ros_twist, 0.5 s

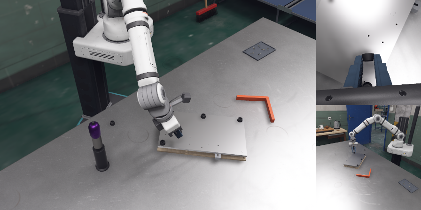R 482 -484 840, 32 27 -91, 64 -76 0, 18. Base. Camera 628 -1152 1651, -22 67 -71, 95 31 0

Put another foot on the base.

twist: {linear: {x: 0.047, y: -0.001, z: 0.017}, angular: {x: -0.44, y: 0.52, z: 0.01}}
gripper: {position: 0.013}
cmd_vel: {linear: {x: 0.000, y: 0.000}, angular: {z: 0.000}}
